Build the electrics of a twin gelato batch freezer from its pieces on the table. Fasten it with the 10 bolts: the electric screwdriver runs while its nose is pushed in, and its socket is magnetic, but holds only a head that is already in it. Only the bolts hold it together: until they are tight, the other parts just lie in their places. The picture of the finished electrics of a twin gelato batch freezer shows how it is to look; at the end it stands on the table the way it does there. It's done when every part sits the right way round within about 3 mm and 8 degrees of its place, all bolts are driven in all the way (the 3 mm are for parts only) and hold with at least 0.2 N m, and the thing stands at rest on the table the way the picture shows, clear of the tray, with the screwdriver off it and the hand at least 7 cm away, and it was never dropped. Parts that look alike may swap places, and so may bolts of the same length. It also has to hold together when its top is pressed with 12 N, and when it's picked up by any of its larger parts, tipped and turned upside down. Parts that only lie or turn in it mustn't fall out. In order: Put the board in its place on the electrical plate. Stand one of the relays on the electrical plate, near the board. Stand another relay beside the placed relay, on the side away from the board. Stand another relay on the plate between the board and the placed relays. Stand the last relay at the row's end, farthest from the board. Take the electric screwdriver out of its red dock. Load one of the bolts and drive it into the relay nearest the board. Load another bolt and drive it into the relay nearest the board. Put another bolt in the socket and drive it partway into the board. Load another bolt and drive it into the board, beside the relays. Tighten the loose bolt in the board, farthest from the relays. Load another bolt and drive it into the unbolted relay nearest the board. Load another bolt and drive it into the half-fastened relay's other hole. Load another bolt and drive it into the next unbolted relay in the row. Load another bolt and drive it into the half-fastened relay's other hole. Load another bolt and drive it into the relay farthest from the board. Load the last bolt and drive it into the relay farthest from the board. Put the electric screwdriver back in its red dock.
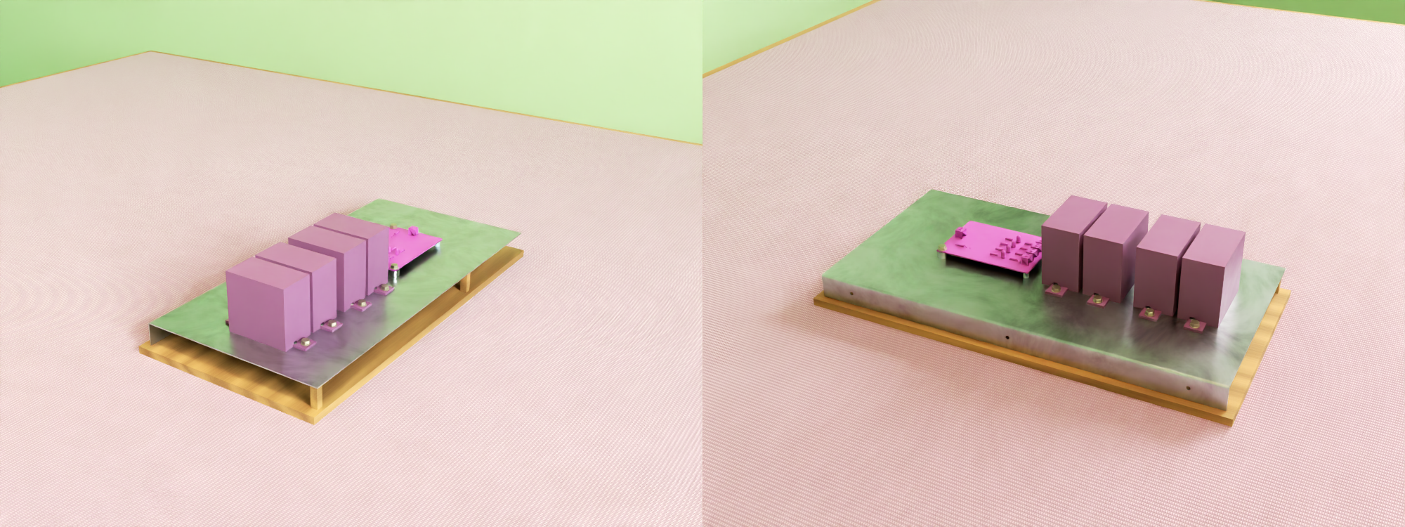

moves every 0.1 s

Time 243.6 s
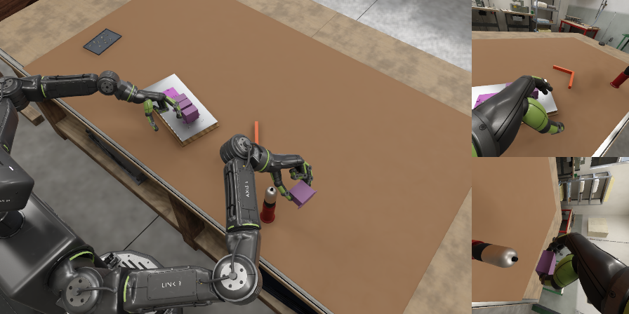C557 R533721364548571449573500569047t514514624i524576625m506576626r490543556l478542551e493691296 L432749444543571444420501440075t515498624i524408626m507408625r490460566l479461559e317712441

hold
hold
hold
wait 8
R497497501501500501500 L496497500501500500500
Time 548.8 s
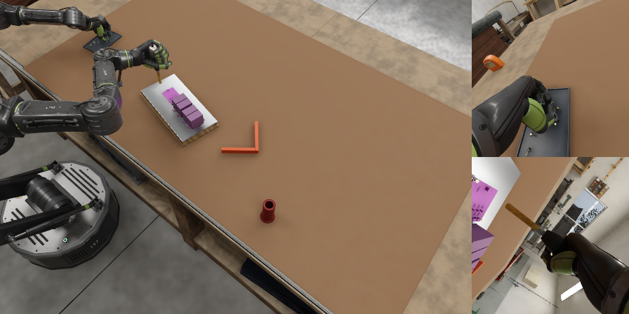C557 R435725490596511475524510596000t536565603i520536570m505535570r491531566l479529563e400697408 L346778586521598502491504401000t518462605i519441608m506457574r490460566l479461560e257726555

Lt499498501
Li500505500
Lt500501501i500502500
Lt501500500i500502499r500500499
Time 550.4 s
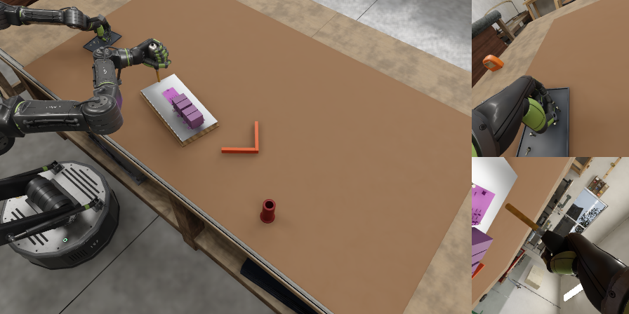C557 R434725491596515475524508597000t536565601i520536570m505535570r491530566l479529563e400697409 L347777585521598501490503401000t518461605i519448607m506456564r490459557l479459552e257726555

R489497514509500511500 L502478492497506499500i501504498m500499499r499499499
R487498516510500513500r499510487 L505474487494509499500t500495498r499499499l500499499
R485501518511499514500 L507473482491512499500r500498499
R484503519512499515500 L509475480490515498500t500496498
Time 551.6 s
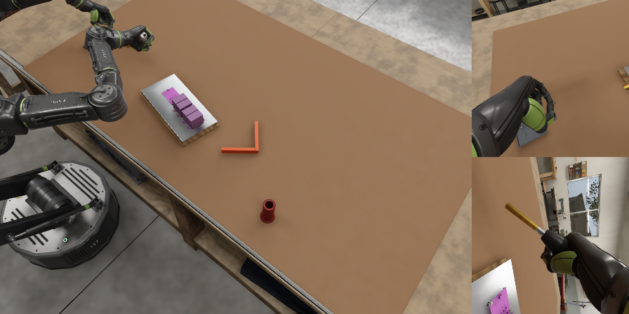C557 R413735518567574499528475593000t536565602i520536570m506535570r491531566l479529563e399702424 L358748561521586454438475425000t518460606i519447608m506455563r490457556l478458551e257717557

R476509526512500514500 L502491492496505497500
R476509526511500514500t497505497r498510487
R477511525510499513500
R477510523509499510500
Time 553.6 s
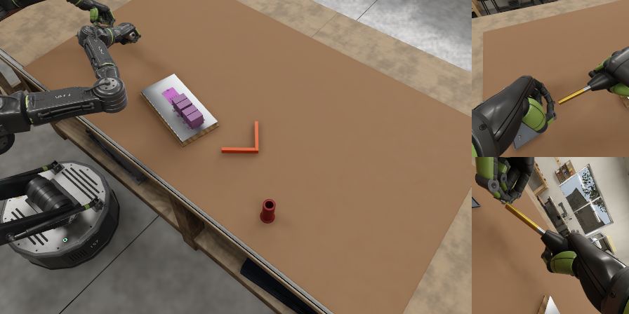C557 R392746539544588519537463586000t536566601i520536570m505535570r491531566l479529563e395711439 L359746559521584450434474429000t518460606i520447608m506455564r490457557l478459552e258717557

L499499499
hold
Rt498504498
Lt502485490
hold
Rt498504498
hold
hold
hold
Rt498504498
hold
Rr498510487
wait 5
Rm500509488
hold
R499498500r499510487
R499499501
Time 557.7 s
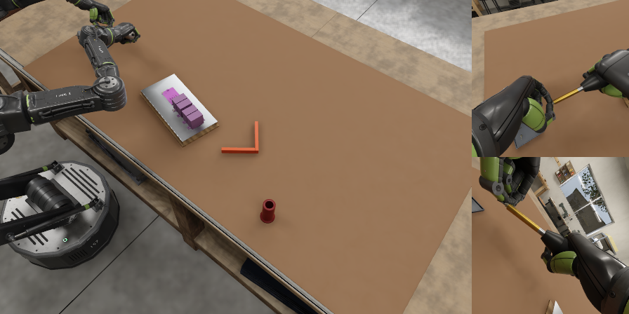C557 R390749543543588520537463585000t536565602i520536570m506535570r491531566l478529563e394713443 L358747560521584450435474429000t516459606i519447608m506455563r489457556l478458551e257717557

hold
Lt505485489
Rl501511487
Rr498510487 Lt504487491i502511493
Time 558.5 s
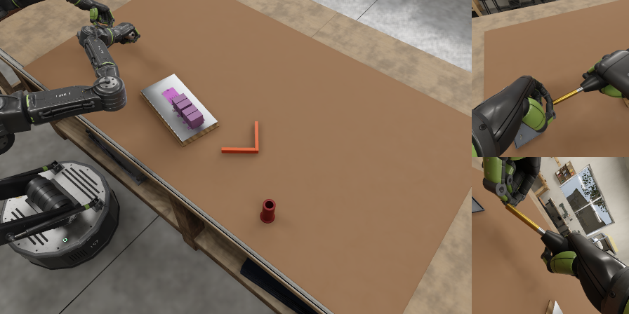C557 R390749543543588520536463585000t536565602i520536570m506535570r491531566l478529563e394713442 L358746560521584450435474429000t518458604i519447609m506455563r489457556l478458551e257717557

R500497498 Lt500498500i501505497m500500501
R501497498r499510487 Lt500499500r500500501l500501501
R502496497 Li501504497m500500502
R504495496i502508486 Lt500499500r500500502l500501502
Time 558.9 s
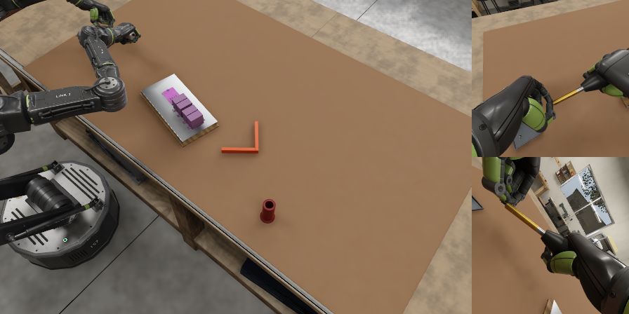C557 R391748542543588520536463586000t536565602i520536570m506535570r491531566l478529563e394712441 L359746559521584450434474429000t518458605i519447608m506455564r490457557l478459552e258717557

R505495495 Li501503498m500500502r500501502
R505496495m499508488e502495497 Ll501500501
R504497495 Lt500499500m500501502l501500501
R502497497t498505497 Lr500500501
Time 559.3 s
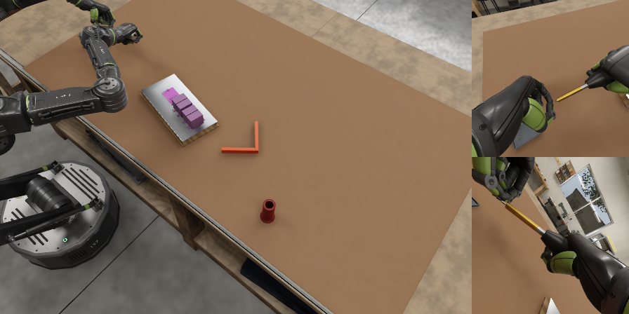C557 R393748540544588519536463586000t536565602i520536570m505535570r491531566l479529563e395711439 L359746559521584450434474429000t517458605i520448608m506456566r490458559l478459553e258718557

R499498500 L499499499
Lm500500501r500500501l500500501
hold
hold
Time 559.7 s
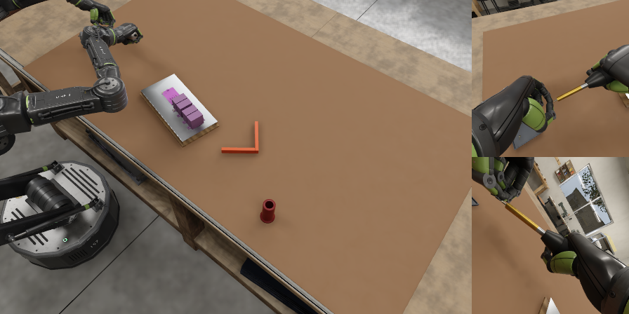C557 R393748541544588519537463585000t536565602i520536570m505535570r491531566l479529563e395711440 L359747559521584450434474429000t517458605i520448608m506456567r490458560l478459554e258718557

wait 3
Ri501507485 Lt500499500
hold
hold
Lm500500501
hold
hold
Ll501501500
hold
hold
Lr500500501
hold
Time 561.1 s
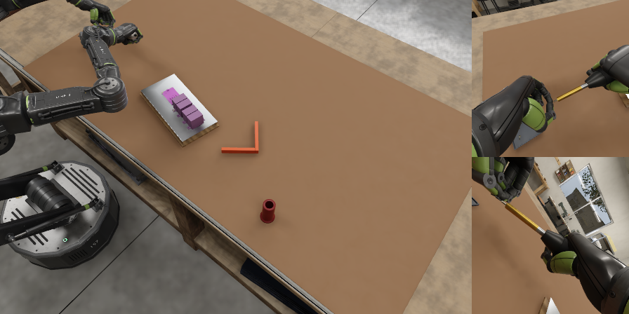C557 R393748541544588519537463586000t536565602i520536570m505535570r491531566l479529563e395711440 L359747559521584450434474429000t517459605i520448608m506456568r490458560l479460554e258718557

hold
hold
Rm500509488
hold
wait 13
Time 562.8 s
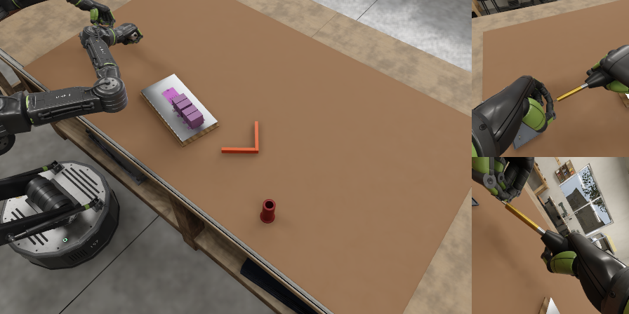C557 R393748541544588519537463586000t536565602i520536570m506535570r491531566l479529563e395711440 L359747559521584450434474429000t517459605i520448608m506456568r490458561l479460554e258718557

hold
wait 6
Rr498510487
hold
hold
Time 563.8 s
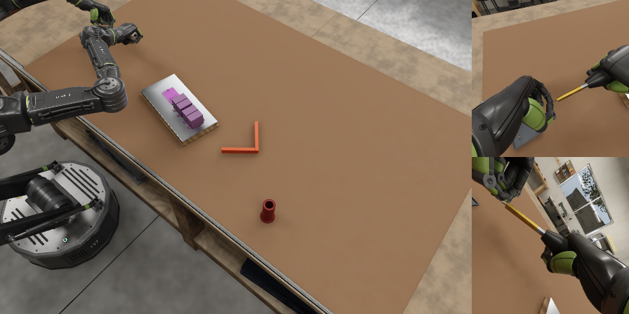C557 R393748541544588519537463586000t536565602i520536570m506535570r491531566l479529563e395711440 L359747559521584450434474429000t517459605i520448608m506456568r490458561l479460554e258718557

hold
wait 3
R500497498 L498500500501500501500t501497498i501505497
R501496496 L496502502503500502500t501493496i501508495m500500499r500500499l500499500
R506495491499500499500 L491505505507500503500t501494497i501507496
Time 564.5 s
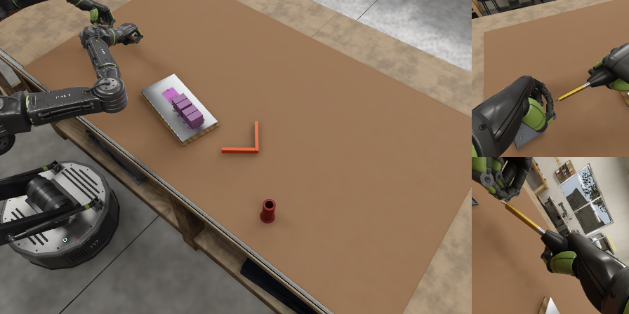C557 R394747540544588519537463586000t536565602i520536570m506535570r491531566l479529563e395711439 L358747560520585452435475429000t518459605i521449607m506456568r490458561l479460554e258717557

R511493484497501497500 L486509509510499505500t500499499i499501498m500500502r500501502l500500502
R517490475495502495500 L483513511513499507500t500504501i498495500m500500506r500500502l500501504
R521487468492502493500r499510487 L481516512515500509500t500506501i498493500m500500506r500500502
R523486463490503492500t498506497e506485476 L481516512516500509500i499494501m500500504r500500502l501501503
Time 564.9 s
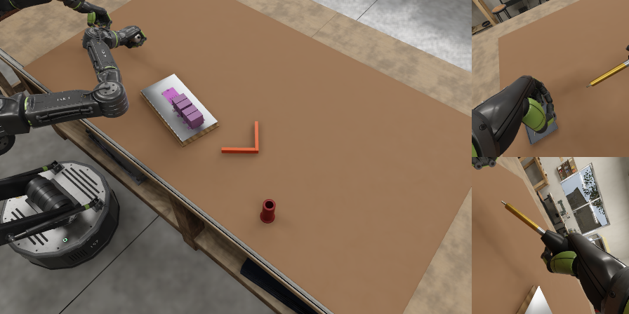C557 R401744530551585512535467587000t536565602i520536570m506535570r491531566l479529563e398708431 L351753565511594468437482424000t518462606i519445607m506456573r490459562l478461558e254717558

R523487460489503491500 L480515514517499509500r500500502l500500502
R523487460489503490500 L480516514517499509500r500500502l500500501
R523488460488504489500m499509489 L479520513516499509500
R524485461489504489500 L480517513516499508500r500501501
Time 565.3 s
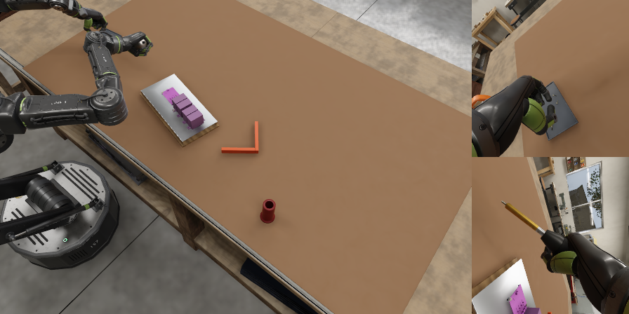C557 R412739512564577496535476590000t536565602i520536570m505535570r491531566l479529563e400703420 L342761572498600492440493420001t518465606i519441608m506456574r490459565l478461559e251715558

R524485461488504489500e501489476 L480517513516499508500r500501501
R525486460488504489500 L482517511514499507500e497506501
R525486460488504489500i502507485e499492475 L486516509511500506500
R524488460487504489500 L489515506507500504500
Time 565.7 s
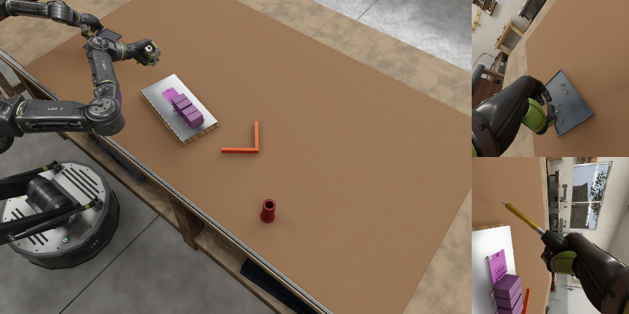C557 R424734495575563479537486592000t536565602i520536570m505535570r491531566l479529563e400700409 L335770577487598512441502419001t518465606i519441608m506456574r490460566l478461559e249718558

R523482462488504488500t497505496 L495507504
R521487462487504488500 L497506501501500501500
R521488462487505488500
R521489462487504488500m500508488
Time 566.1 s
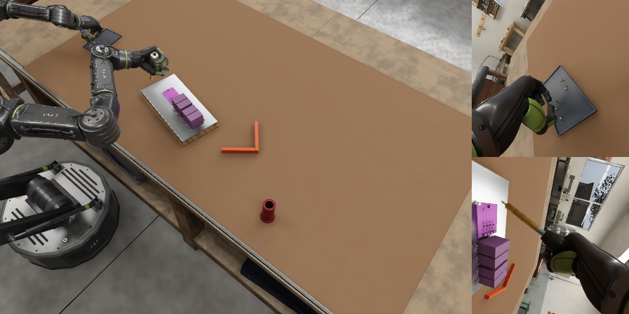C557 R435727477583542464541496591000t536566601i520536570m505535570r491531566l479530563e399699398 L333772579485598516441504419001t518465606i519441608m506456574r490460566l478461559e249719558

R521491462488504488500
R519494465488504489500t498504498
R518497469488504489500i501507485
R515502477490503491500
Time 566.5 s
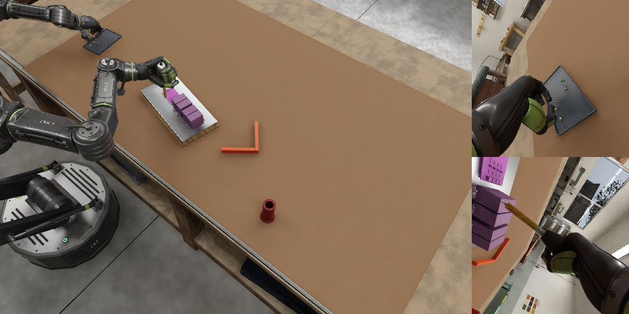C557 R444724462587519454546505589000t536566601i520536570m506535570r491531566l479530563e396701388 L333772578485598516441504419001t518465606i519441608m506456574r490460566l478461559e249719558

R511510485493502493500
R506516492495502495500
R502519498t498504498e502503507
R499517502499501499500
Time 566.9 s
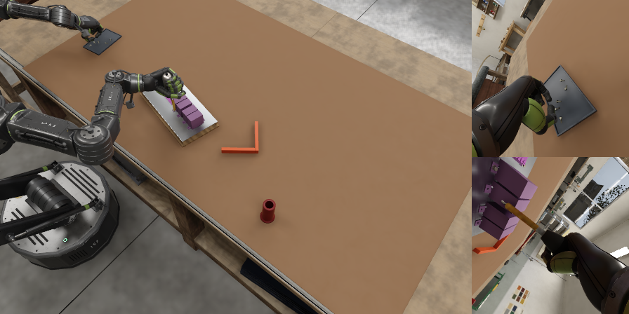C557 R448730457586509450549509587000t536566601i520536570m506535570r491531566l479530563e396703388 L333772579485598516441504419001t518465606i519441608m506456574r490460566l478461559e249719558

R499512502
R499507501
hold
hold
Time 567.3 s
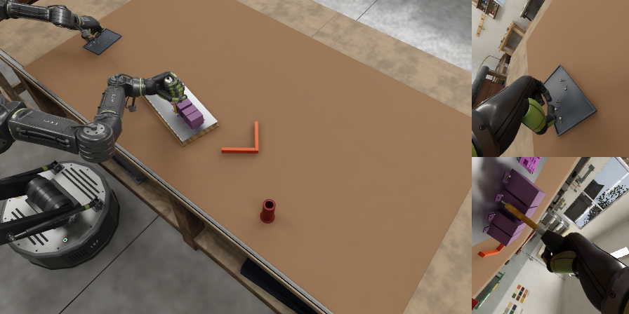C557 R448735458586507450549509586000t536566601i520536570m506535570r491531566l479530563e397704390 L333772578485598516441504419001t518465606i519441608m506456574r490460566l478461559e249718558

Rm499508488
L499499500
Rt497504498
hold
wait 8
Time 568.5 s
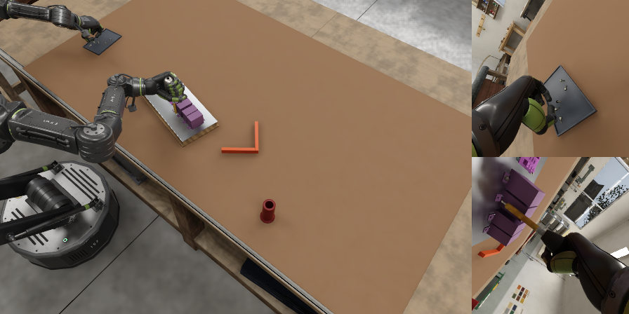C557 R448735458586508450549509586000t536566601i520536570m505535570r491531566l479530563e397704390 L334772578485598516441504419001t518465606i519441608m506456574r490460566l478461559e249718558

hold
Rr498510488
hold
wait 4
Rt498504498
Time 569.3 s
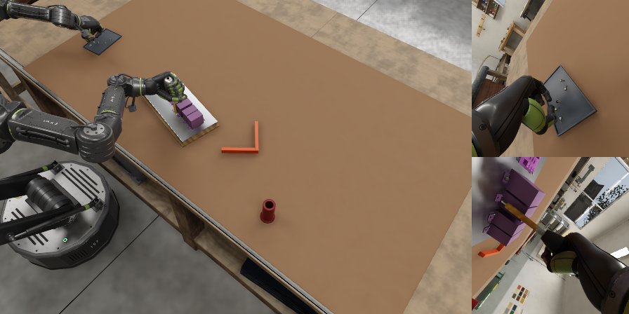C557 R448735458586508450549509586000t536565601i520536570m505535570r491531566l479530563e397704390 L334772579485598516441504419001t518465606i519441608m506456574r490460566l478461559e249718558

hold
Rm500509489r499510487
hold
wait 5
Rm500508488
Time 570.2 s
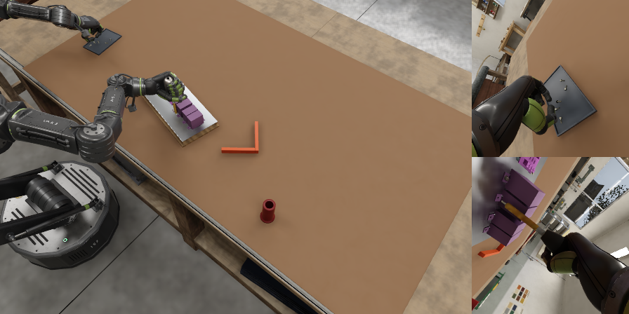C557 R448735458586508450549509586000t536565602i520536570m506535570r491531566l479530563e397704390 L334772579485598516441504419001t518465606i519441608m506456574r490460566l478461559e249718558

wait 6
Rt498503498
hold
Rm499508488
hold
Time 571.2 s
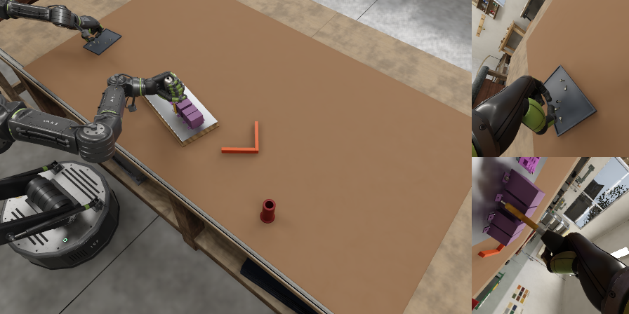C557 R448735458586508450549509586000t536565602i520536570m505535570r491531566l479530563e397704390 L334772579485598516441504419001t518465606i519441608m506456574r490460566l478461559e249718558

Rr498510487
Rt498504498l500511488
R499499500
R500500500
R501501500
R501502501
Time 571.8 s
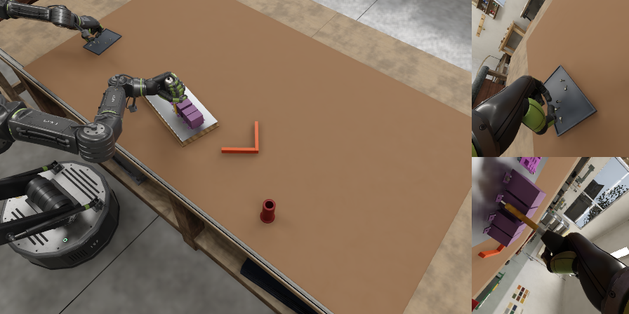C557 R449735458586508450549509586000t536565602i520536570m505535570r491531566l478530563e397704390 L334772579485598516441504419001t518465606i519441608m506456574r490460566l478461559e249718558

R501502501
R501501500r499510487l500510487
R500501500
R499501500
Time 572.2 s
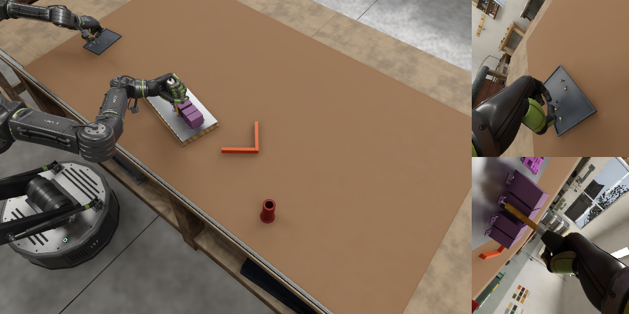C557 R450737458586508450550509586000t536565602i520536570m505535570r491531566l478530563e397704391 L334772579485598516441504419001t518465606i519441608m506456574r490460566l478461559e249718558

hold
R499499500
R500501500t498505498
R500502500
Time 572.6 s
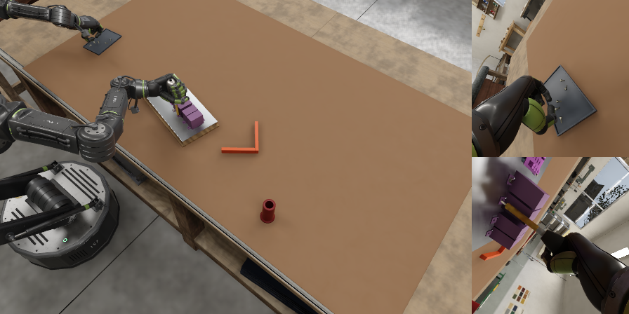C557 R450738458586508450549509587000t536565602i520536570m505535570r491531566l478530563e397704391 L333772578485598516441504419001t518465606i519441608m506456574r490460566l478461559e249718558

R500503500l501511487
R500504499
R499504499m500509489
Ri502507485
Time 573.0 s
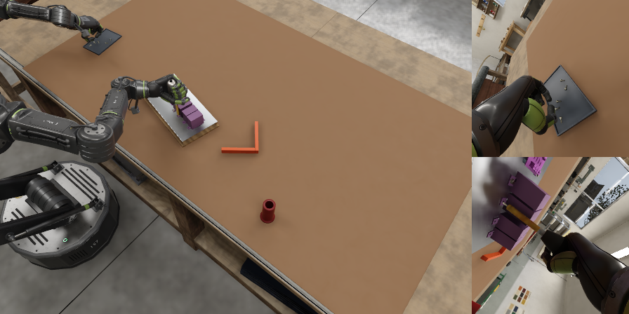C557 R450738458586509450549509587000t536565602i520536570m505535570r491531566l478530563e397705391 L333772578485598516441504419001t518465606i519441608m506456574r490460566l478461559e249718558

R499503499
Rt498505496
hold
hold
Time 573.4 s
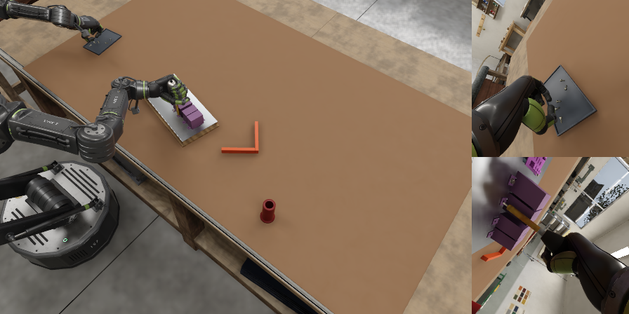C557 R451738458586509450549509587000t536565601i520536570m505535570r491531566l478530563e397705390 L333772578485598516441504419001t518465606i519441608m506456574r490460566l478461559e249718558

hold
hold
hold
Rl501511487
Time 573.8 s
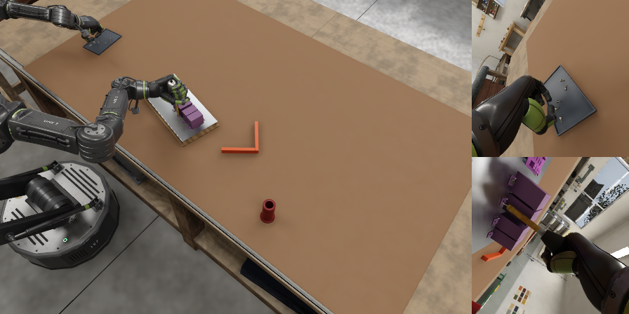C557 R451738458586509450549509587000t536566601i520536570m505535570r491531566l478530563e397705390 L333772578485598516441504419001t518465606i519441608m506456574r490460566l478461559e249718558

hold
hold
Rt498504498
R498502500i501507485
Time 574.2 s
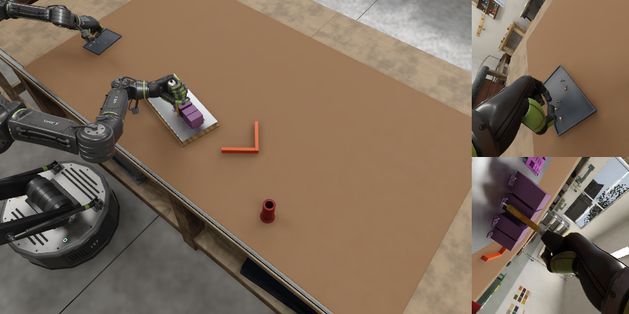C557 R451738458586509450549509587000t536565601i520536570m505535570r491531566l478530563e397705390 L333772578485598516441504419001t518465606i519441608m506456574r490460566l478461559e249718558

R498501500
R498499499
R498497499t498505498
R497497500
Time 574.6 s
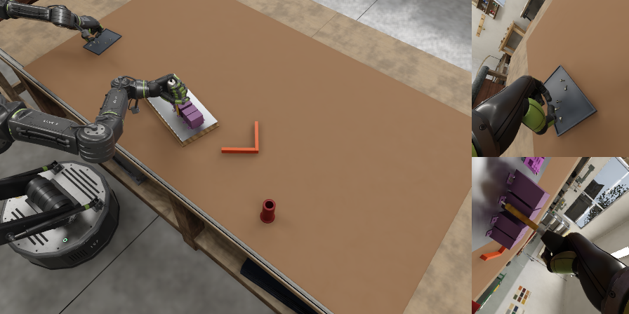C557 R450737458586509450549509587000t536565602i520536570m505535570r491531566l478530563e397704390 L334772579485598516441504419001t518465606i519441608m506456574r490460566l478461559e249718558

R497497501
R497497501
R497498501m500508488
R497498501
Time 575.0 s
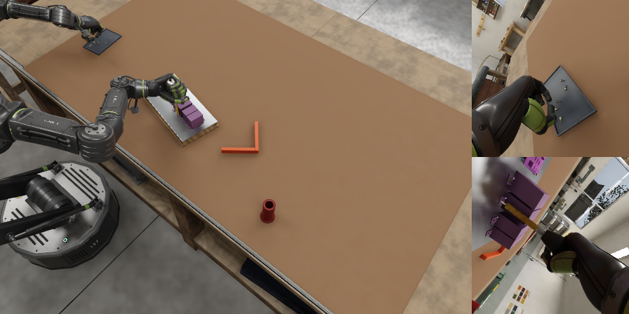C557 R450737458586508450549509586000t536565602i520536570m506535570r491531566l478530563e397704391 L334772579485598516441504419001t518465606i519441608m506456574r490460566l478461559e249718558

R497499501
R498500500
R499500500
R500500500
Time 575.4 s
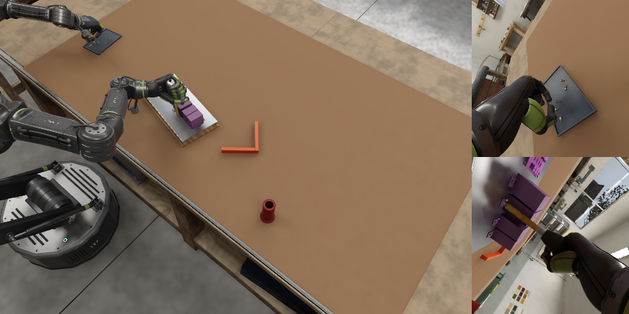C557 R450738459586508450549509586000t536565602i520536570m506535570r491531566l478530563e397705391 L334772579485598516441504419001t518465606i519441608m506456574r490460566l478461559e249718558

R500500499
R499501499
R499501499
R499501499t497505496
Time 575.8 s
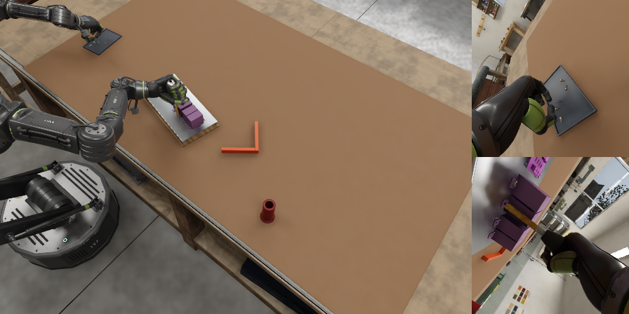C557 R450739459586508450549509587000t536565602i520536570m506535570r491531566l478530563e397705391 L333772579485598516441504419001t518465606i519441608m506456574r490460566l478461559e249718558

R500502499r499510486
Rm499509489
R499501499
Rr499510487
hold
hold
Rt498504498
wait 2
Rt498504498
Rl501511488
R499502499
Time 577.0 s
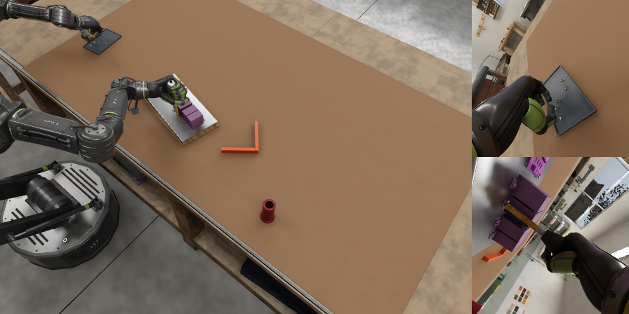C557 R450739458586509450549509587000t536565601i520536570m505535570r491531565l478530563e397705391 L333772579485598516441504419001t518465606i519441608m506456574r490460566l478461559e249718558

R499503499i502507485
R499504500
R499505500r498510487
R499505500
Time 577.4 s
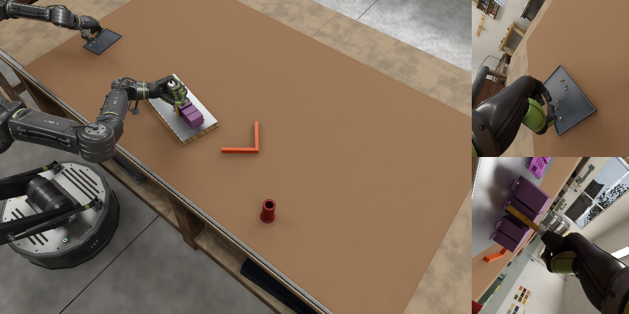C557 R450740458586509450549509587000t536565601i520536570m505535570r491531565l478530563e397705391 L333772578485598516441504419001t518465606i519441608m506456574r490460566l478461559e249718558

hold
R499504499m500509489
hold
R499504499t498505498
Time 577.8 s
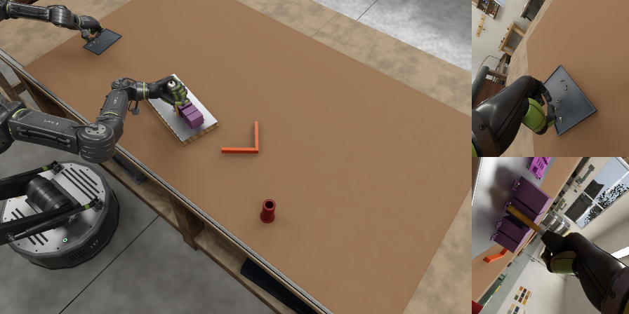C557 R450740458586509450549508587000t536565601i520536570m505535570r491531565l478530563e397705391 L333772579485598516441504419001t518465606i519441608m506456574r490460566l478461559e249718558

hold
R499504499r499510487
Rl501511487
R499504499
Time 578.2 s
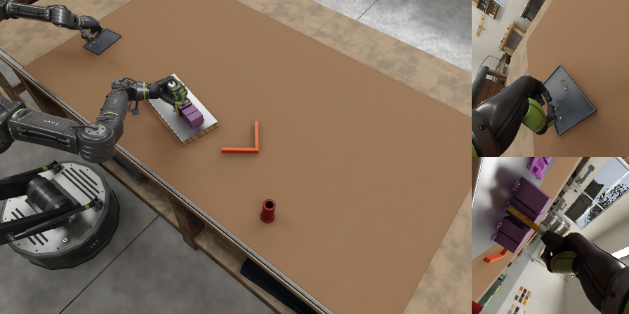C557 R450740458586510450549509587000t536565602i520536570m505535570r491531565l478530563e397705391 L333772579485598516441504419001t518465606i519441608m506456574r490460566l478461559e249718558

hold
hold
Rt498506496
Rr499510488
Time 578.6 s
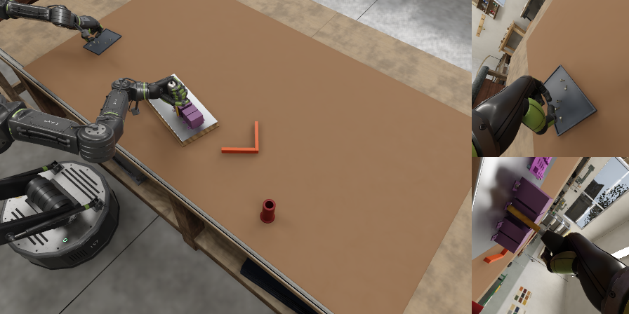C557 R450740458586510450549509587000t536565602i520536570m505535570r491531565l478530563e397705391 L333772579485598516441504419001t518465606i519441608m506456574r490460566l478461559e249718558

Ri501507485
hold
Rm500508488
hold
